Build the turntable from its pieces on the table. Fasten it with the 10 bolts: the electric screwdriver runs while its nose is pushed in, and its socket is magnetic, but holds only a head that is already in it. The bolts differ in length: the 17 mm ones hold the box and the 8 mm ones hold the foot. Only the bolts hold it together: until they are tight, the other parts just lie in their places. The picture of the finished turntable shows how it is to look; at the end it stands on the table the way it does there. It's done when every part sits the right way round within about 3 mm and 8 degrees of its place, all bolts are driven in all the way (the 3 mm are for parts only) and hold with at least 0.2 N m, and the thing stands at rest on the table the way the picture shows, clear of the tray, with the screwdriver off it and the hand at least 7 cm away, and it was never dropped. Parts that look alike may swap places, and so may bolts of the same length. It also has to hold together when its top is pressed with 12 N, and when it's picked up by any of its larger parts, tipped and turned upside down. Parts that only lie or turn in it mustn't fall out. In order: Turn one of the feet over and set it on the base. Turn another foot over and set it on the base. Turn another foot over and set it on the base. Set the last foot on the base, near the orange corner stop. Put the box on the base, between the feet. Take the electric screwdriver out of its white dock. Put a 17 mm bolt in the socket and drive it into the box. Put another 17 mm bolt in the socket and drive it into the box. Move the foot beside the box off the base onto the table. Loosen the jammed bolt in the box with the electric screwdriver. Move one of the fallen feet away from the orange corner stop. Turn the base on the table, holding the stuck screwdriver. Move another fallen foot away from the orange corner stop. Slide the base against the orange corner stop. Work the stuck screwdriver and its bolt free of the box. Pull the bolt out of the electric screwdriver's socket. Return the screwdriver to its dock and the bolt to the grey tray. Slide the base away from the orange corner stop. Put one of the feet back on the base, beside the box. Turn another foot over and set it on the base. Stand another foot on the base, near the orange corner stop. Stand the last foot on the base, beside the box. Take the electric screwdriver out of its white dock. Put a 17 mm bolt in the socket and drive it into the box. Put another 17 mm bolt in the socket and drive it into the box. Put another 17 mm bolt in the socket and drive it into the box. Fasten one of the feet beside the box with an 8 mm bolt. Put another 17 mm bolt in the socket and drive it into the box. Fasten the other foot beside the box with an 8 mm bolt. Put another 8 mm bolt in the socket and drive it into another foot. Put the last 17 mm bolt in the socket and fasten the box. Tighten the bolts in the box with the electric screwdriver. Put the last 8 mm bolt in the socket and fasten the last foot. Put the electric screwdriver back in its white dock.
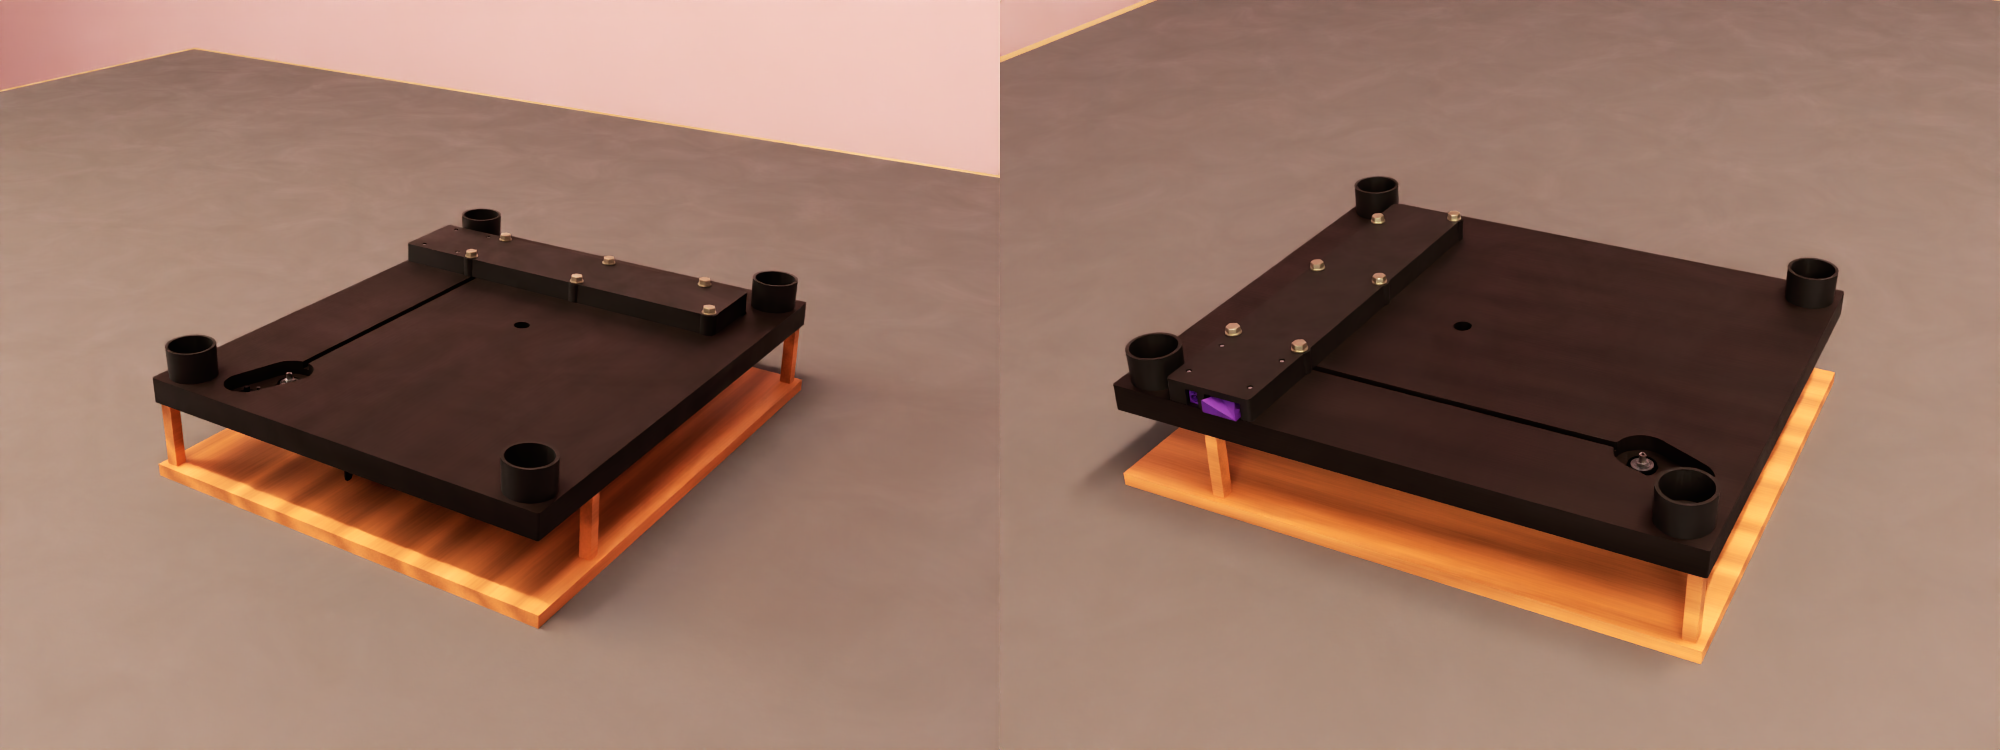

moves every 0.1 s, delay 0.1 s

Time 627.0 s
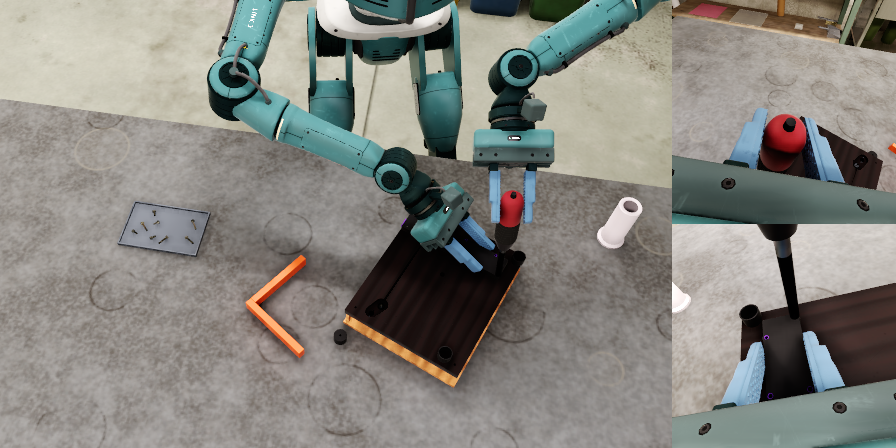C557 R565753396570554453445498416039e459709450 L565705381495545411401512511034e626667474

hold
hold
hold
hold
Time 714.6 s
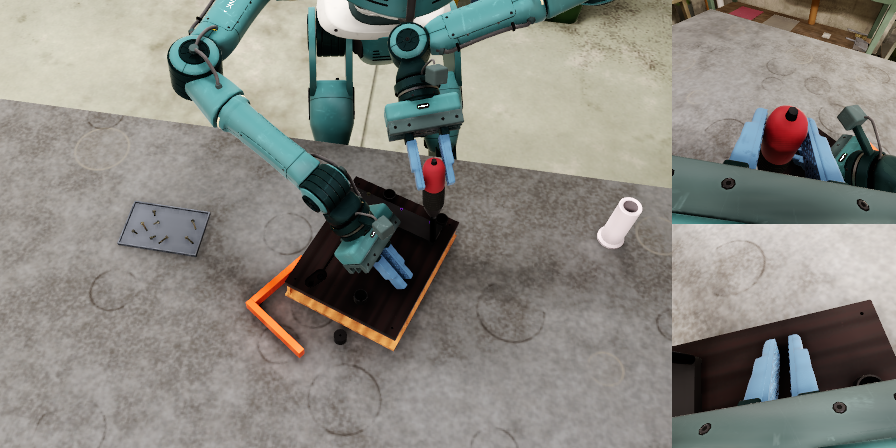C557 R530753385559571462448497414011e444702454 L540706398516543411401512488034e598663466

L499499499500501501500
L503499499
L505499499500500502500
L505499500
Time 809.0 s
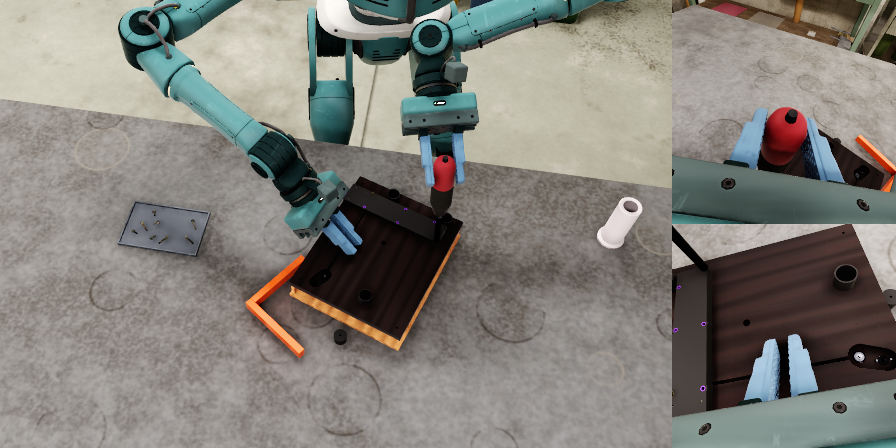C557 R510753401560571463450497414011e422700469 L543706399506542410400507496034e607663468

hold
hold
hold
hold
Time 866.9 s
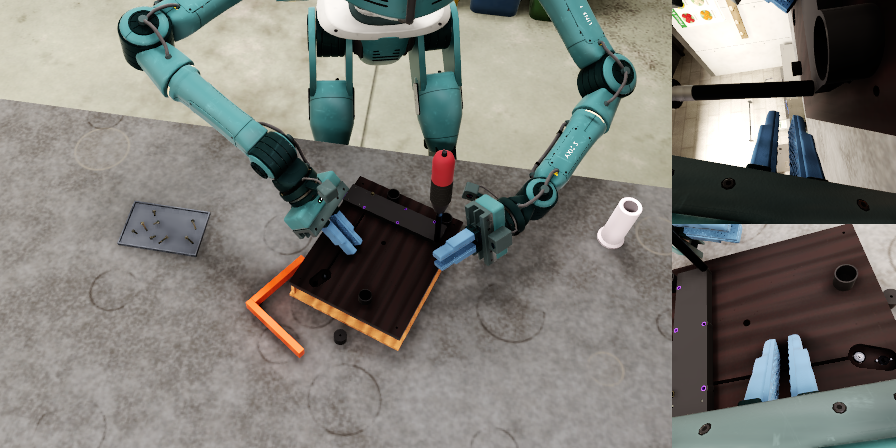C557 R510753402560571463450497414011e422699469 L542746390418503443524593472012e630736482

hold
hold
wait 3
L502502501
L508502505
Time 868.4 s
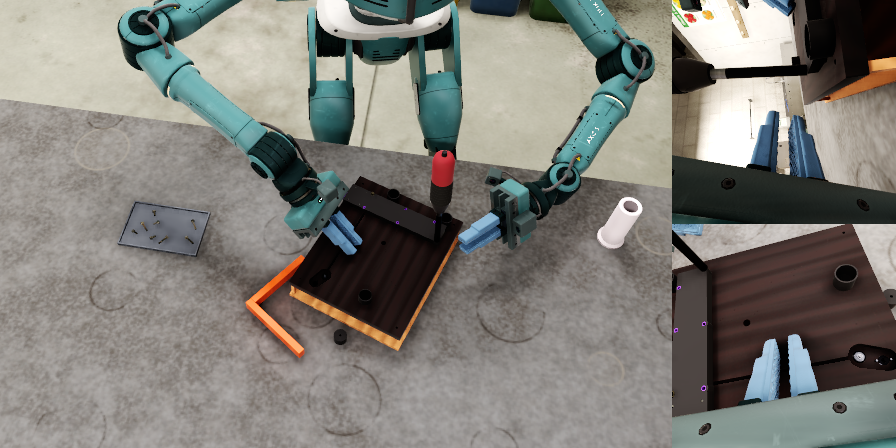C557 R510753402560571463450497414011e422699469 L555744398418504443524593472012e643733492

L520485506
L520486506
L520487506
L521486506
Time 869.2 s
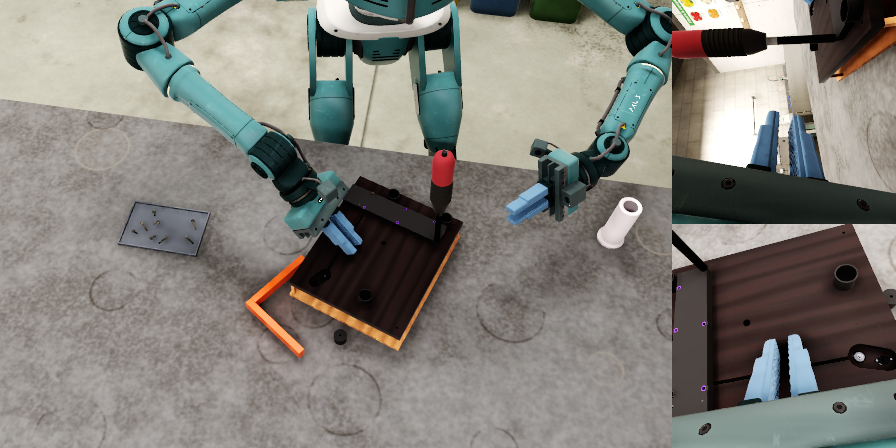C557 R510753402560571463450497414011e422699469 L572731404418504443524593472012e654723500

hold
L500501498
hold
hold
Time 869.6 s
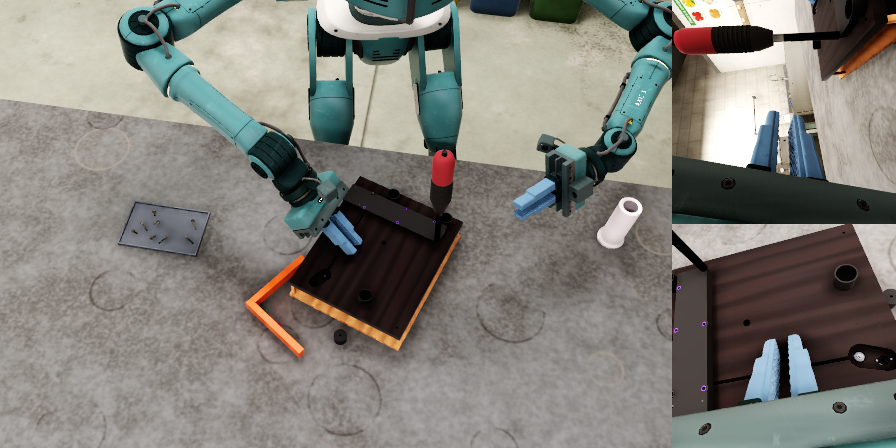C557 R510753402560571463450497414011e422699469 L574730405418503443523593472012e655722501

L499501499
L494499501498502498500
L486496506494506495500
L477493511490510492500
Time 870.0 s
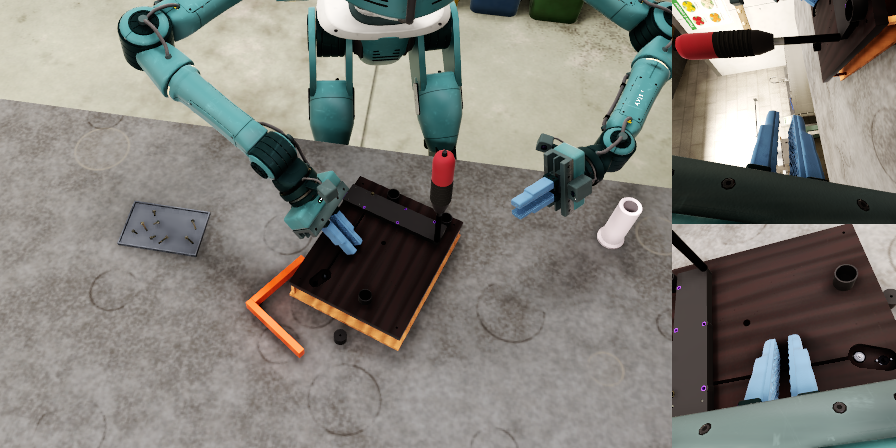C557 R510753402560571463450497414011e422699469 L572729406416504445525592468012e655722501

L470491516485513489500e494500491
L463490522481517487500
L459491529477520484500
L457493534473523480500
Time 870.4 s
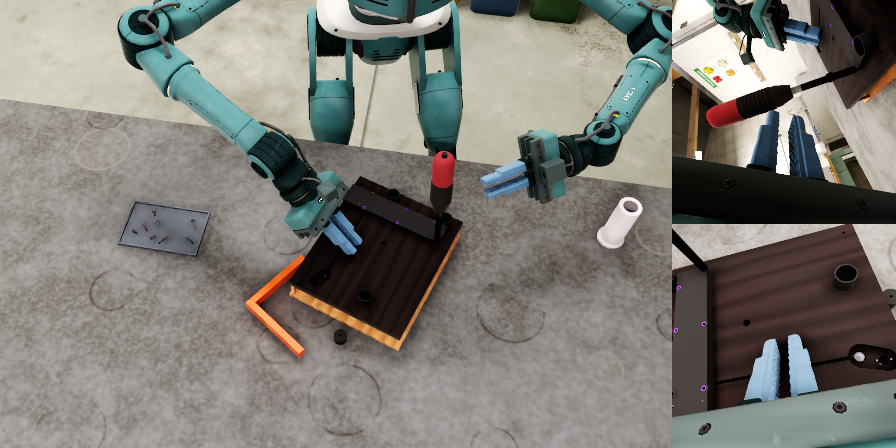C557 R510753402560571463450497414011e422699469 L556725417406509467529571436012e652720495

L459497537470526478500e489489479
L463503538467528476500
L468508538463530473500e486485476
L476513535461531471500
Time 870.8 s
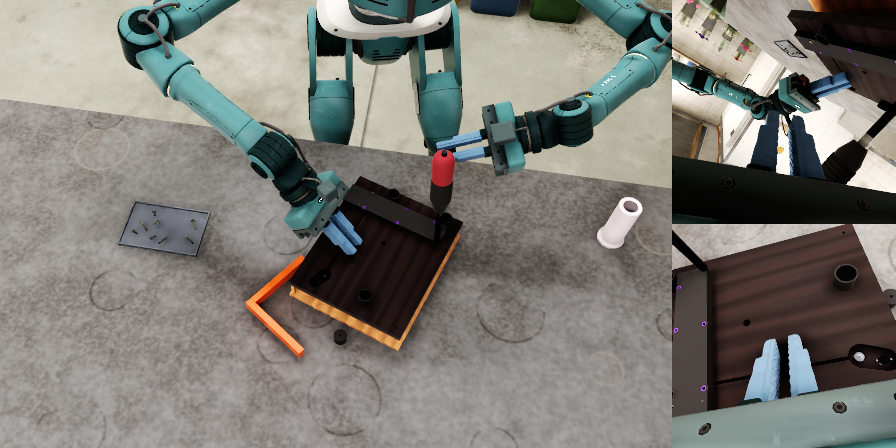C557 R510753402560571463450497414011e422699469 L541727435406535497511520403012e646715486

L485517528460531469500e484478476
L495517517459530467500
L503514506458530465500e481473479
L509507495459528466500
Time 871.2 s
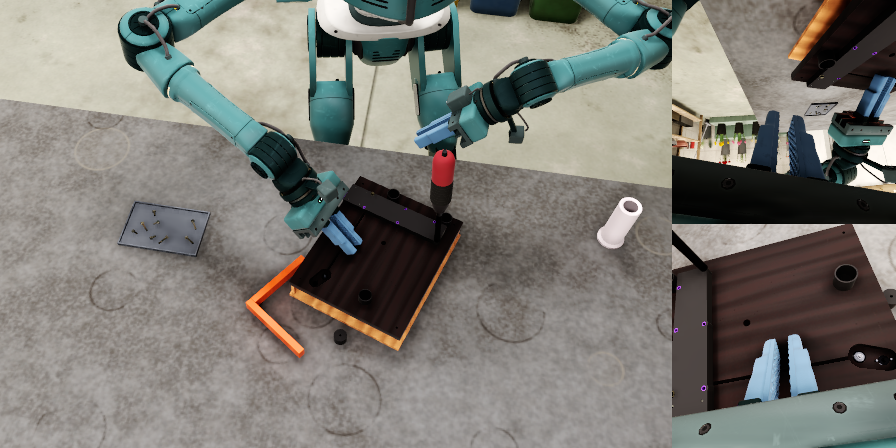C557 R510753402560571463450497414011e422700469 L538733443430572501467469411012e641706478

L513500486460525466500e480471483
L515490479460522465500e480471485
Re502503498 L514479475462519466500
L512470475463516468500
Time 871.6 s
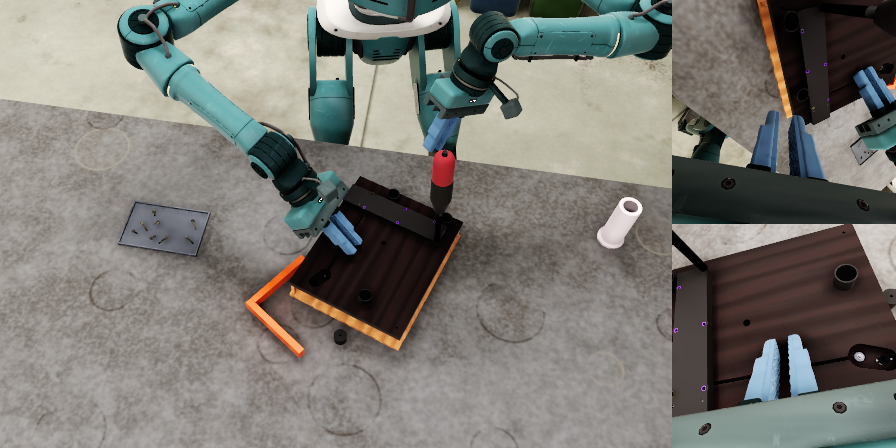C557 R510753402560571463450497414011e422698469 L546729434474589463416460464012e630690470

L510465478466512471500e482472494
L507458480468509474500e483474495
L504459485472507477500e484477496
L502461490476505480500e486480498
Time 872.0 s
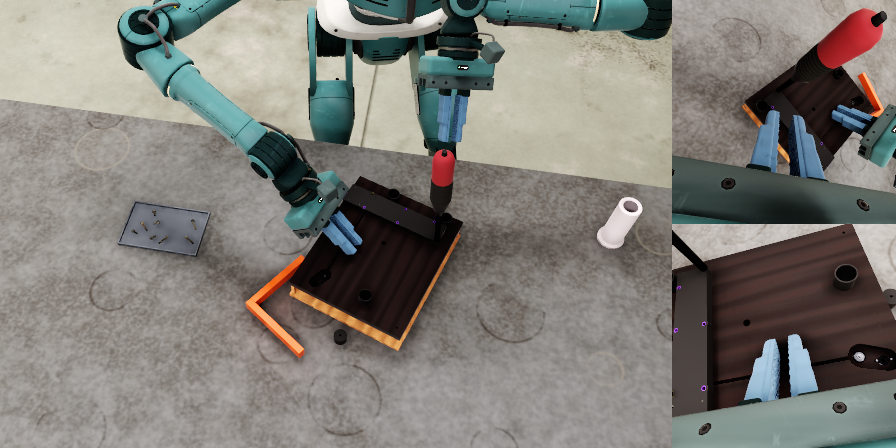C557 R510753402560571463450497414011e422699469 L549710425498568426401488492012e623679468

L501464494479503484500
L500471497483502488500e490486501
L499478498487501491500
L499486498492500494500
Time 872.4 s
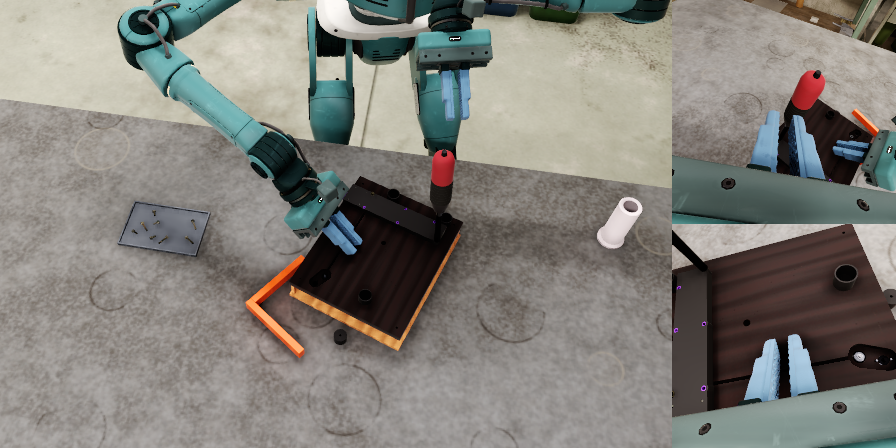C557 R510753402560571463450497414011e422699469 L549696424506545411400506496012e619672468

L499494498
hold
L500501499500500500500
hold
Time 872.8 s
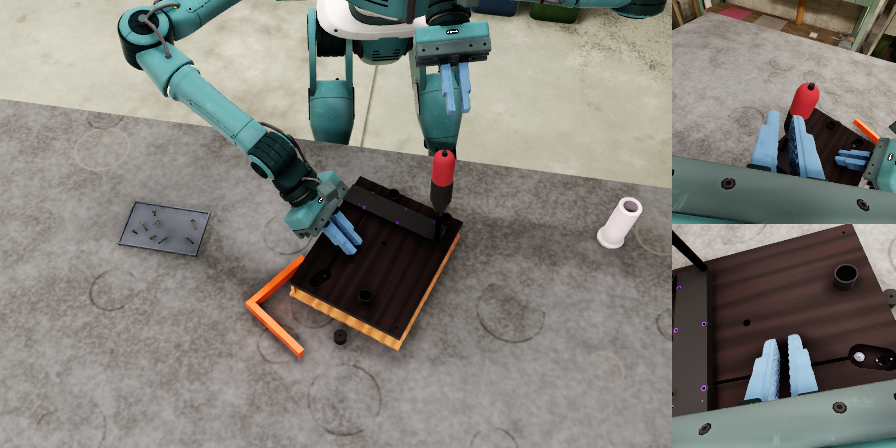C557 R510753402560571463450497414011e422699469 L549694424507542409400508496012e618671468

hold
L499502497500500500540
L495504493500501500540e497498499
L490506489500501500540e493493500
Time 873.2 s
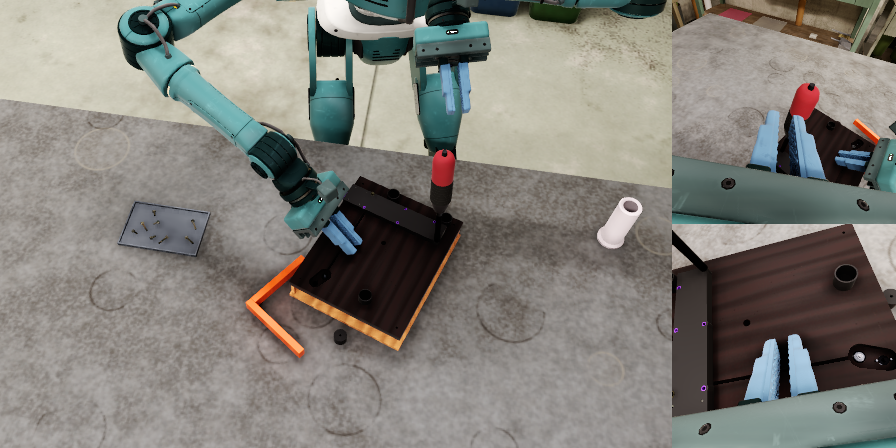C557 R510753402560571463450497414011e422699469 L548695423507541409400508497021e617670468

L489507486500501500535
L488508484
L488508484
L488507487
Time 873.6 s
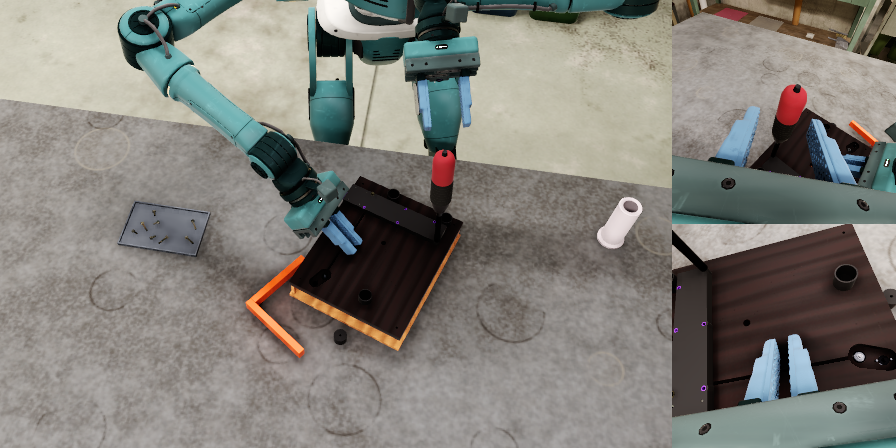C557 R510753402560571463450497414011e422699469 L543697417506541409400508497056e613670466

L492505492
L497502496
hold
hold
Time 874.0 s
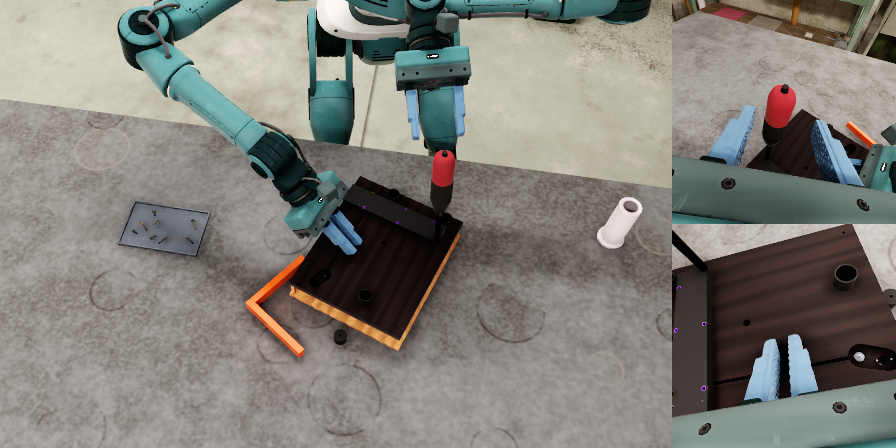C557 R510753402560571463450497414011e422699469 L541698415506541409400508497056e611671465

hold
hold
hold
hold
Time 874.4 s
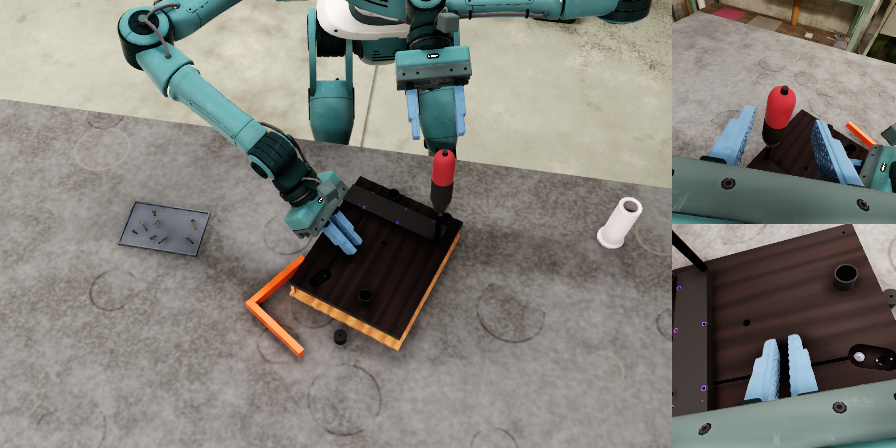C557 R510753402560571463450497414011e422699469 L541698415506541409400508497056e611671466

hold
hold
hold
hold
hold
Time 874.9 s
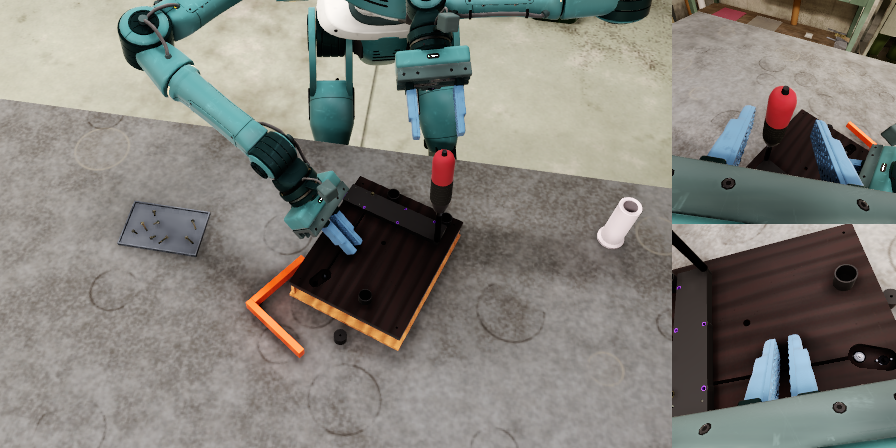C557 R510753402560571463450497414011e422699469 L541698415506541409400508497056e611671466

hold
L500502497
L501505490
L501509481
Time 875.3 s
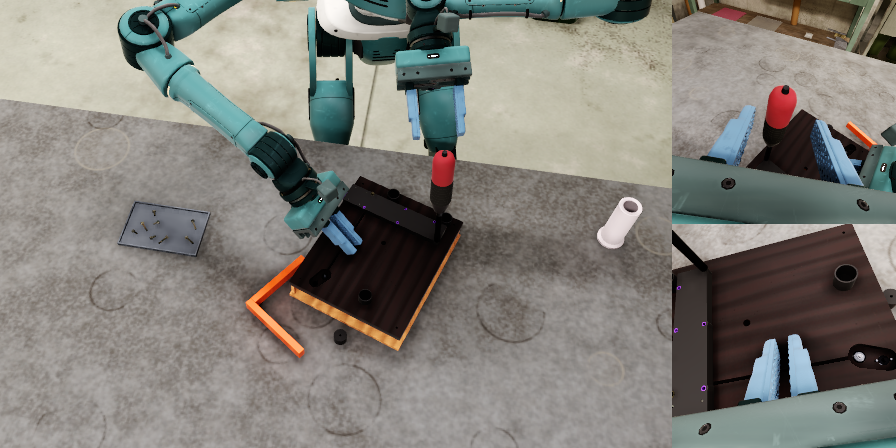C557 R510753402560571463450497414011e422699469 L541698415506541409400508497056e611672465

L501511477e501505498
L502511477
L502510478
L502509480
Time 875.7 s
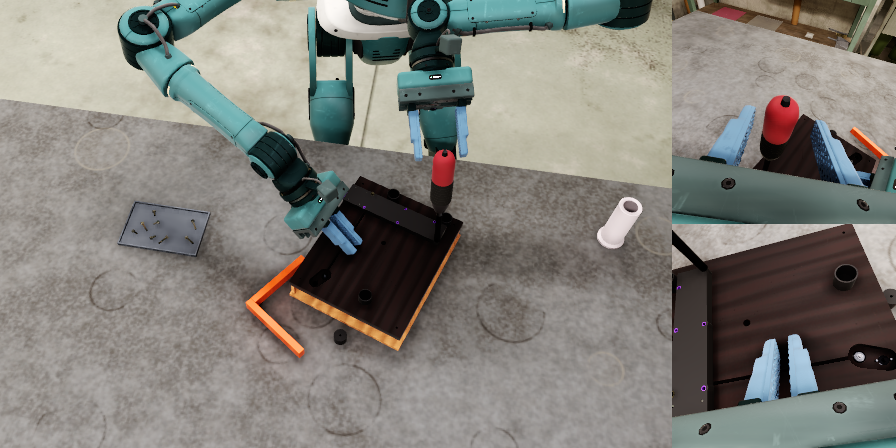C557 R510753402560571463450497414011e422699469 L542702407506541409400508497056e611674465

L501508484
L501507488
L500505494
hold
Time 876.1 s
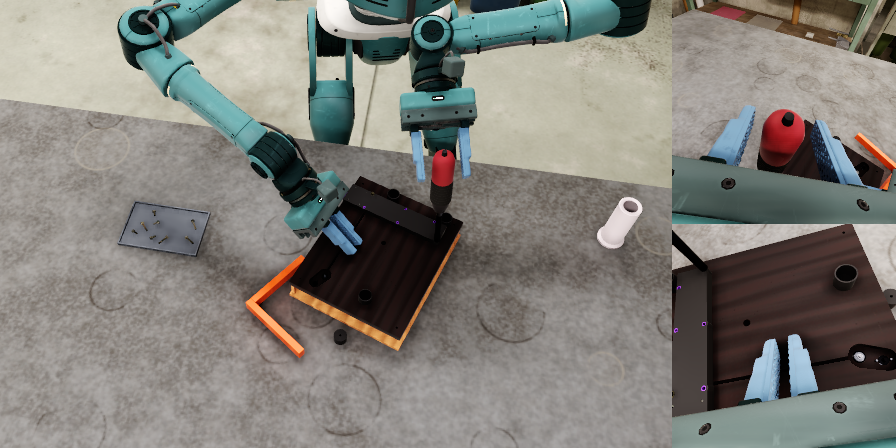C557 R510753402560571463450497414011e422699469 L543705400506541409400508497056e611676464

L499501499
L500501498500500500460
L500501498500500500460
L500501498500500501460
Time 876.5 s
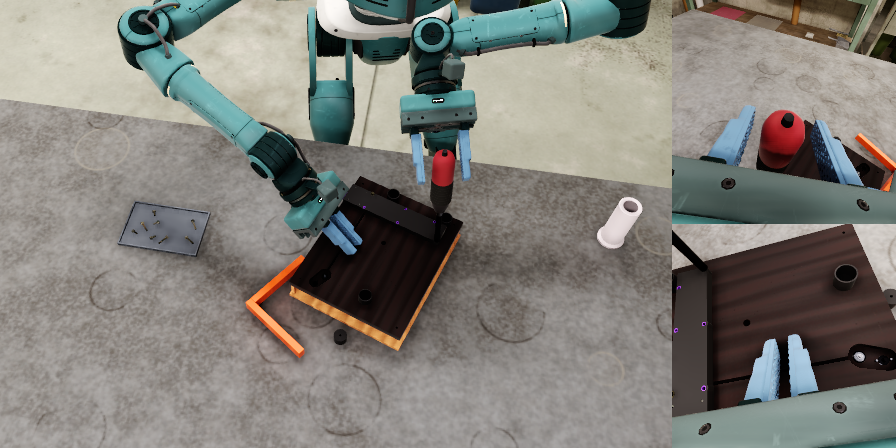C557 R510753402560571463450497414011e422699469 L543705400506541409400508497053e611677464

L500501499500500500466
hold
hold
L499501499501500500500
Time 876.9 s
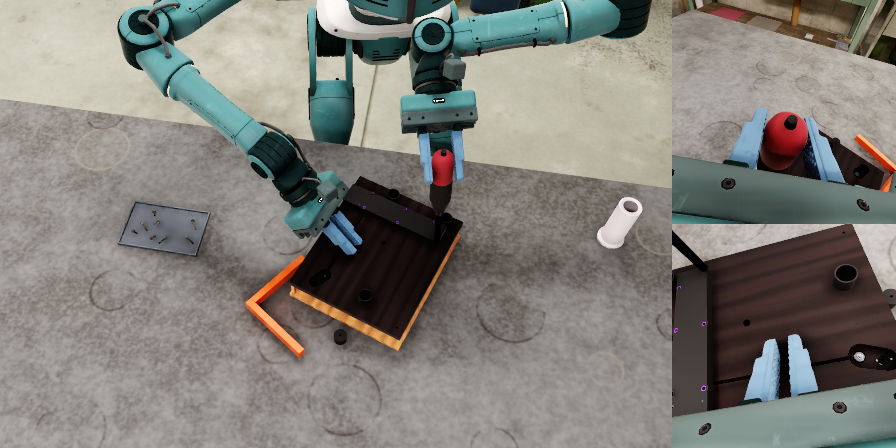C557 R510753402560571463450497414011e422699469 L543705400506541409400508497035e612677464

hold
hold
hold
hold
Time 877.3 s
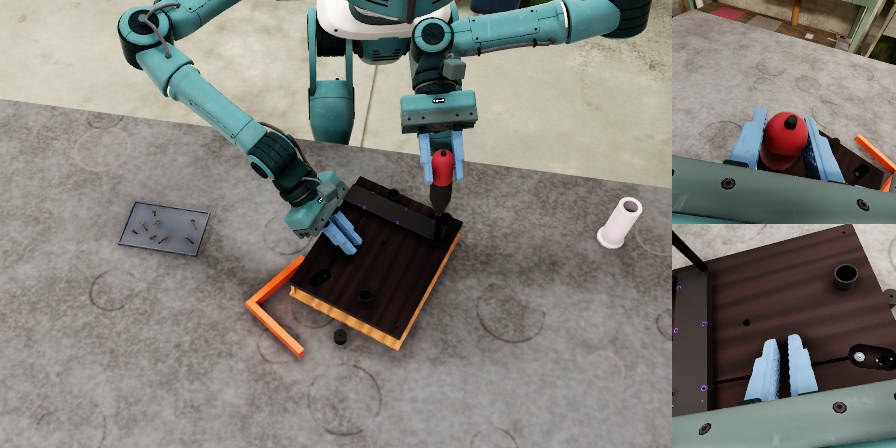C557 R510753402560571463450497414011e422699469 L543705400506541409400508497035e611677464

hold
hold
hold
hold
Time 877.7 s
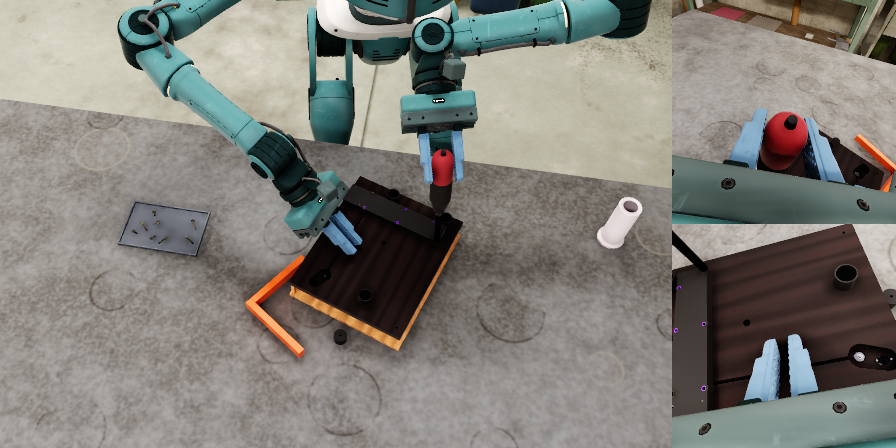C557 R510753402560571463450497414011e422699469 L543705400506541409400508497034e611677464

L499501499
hold
hold
hold
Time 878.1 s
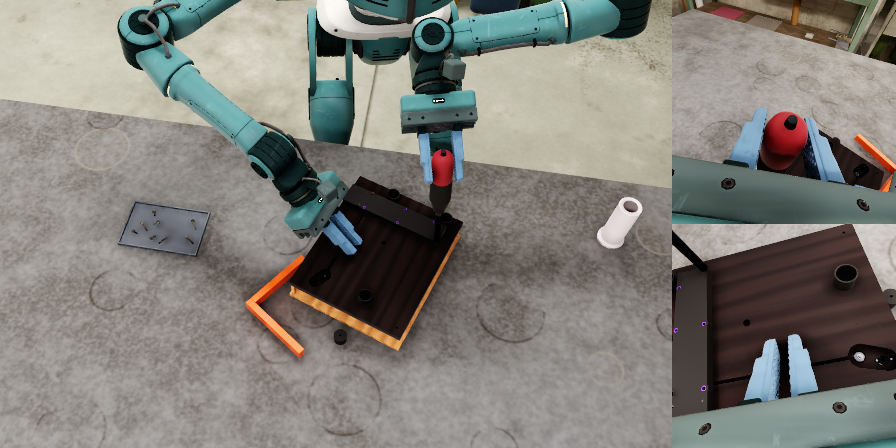C557 R510753402560571463450497414011e422699469 L543705400506541409400508497035e611677464

hold
hold
hold
hold
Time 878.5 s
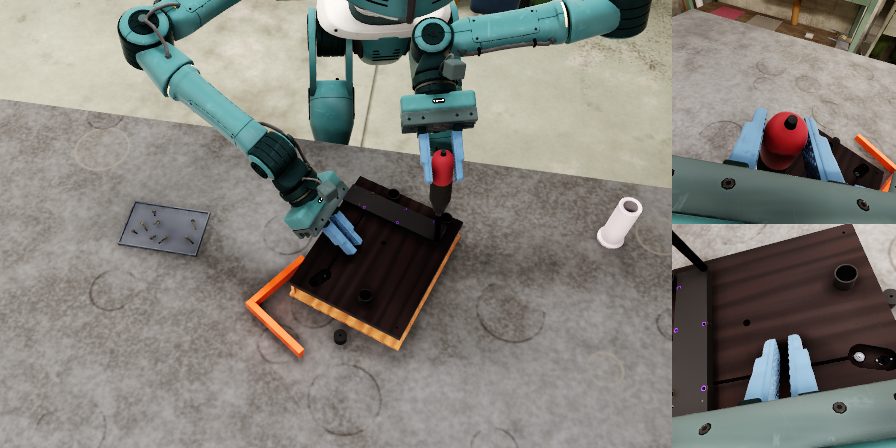C557 R510753402560571463450497414011e422699469 L543705400506541409400508497035e611677464

hold
hold
hold
hold
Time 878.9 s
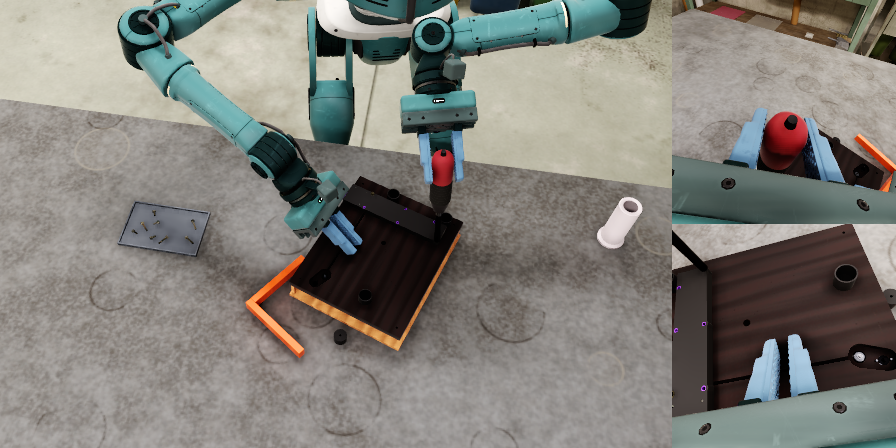C557 R510753402560571463450497414011e422699469 L543705400506541409400508497035e611677464

hold
hold
hold
hold
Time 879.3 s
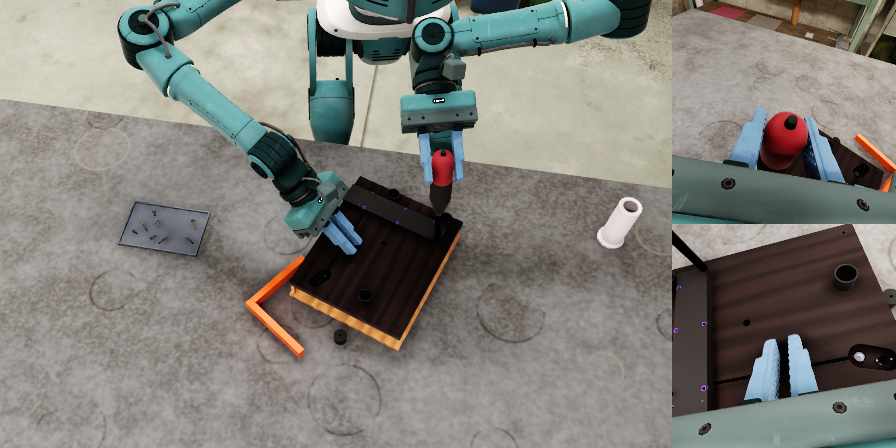C557 R510753402560571463450497414011e422699469 L543705400506541409400508497035e611677464

hold
hold
hold
hold
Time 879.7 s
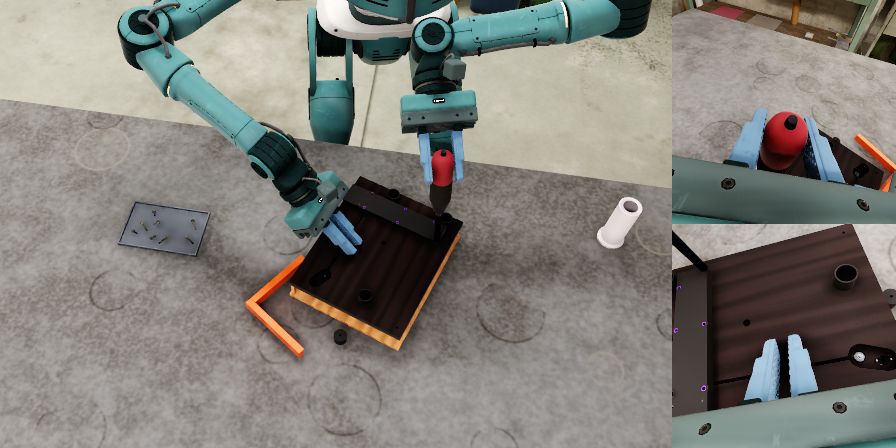C557 R510753402560571463450497414011e422699469 L543705400506541409400508497035e611677464

hold
hold
hold
hold
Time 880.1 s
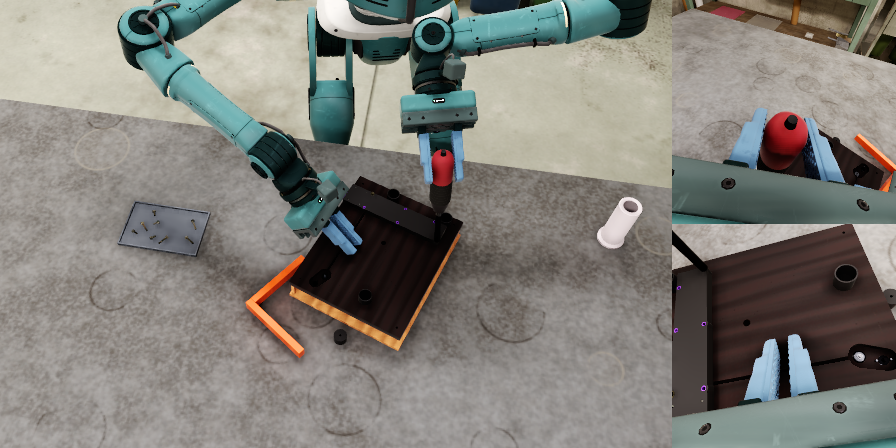C557 R510753402560571463450497414011e422699469 L543705400506541409400508497035e611677464

hold
hold
hold
hold
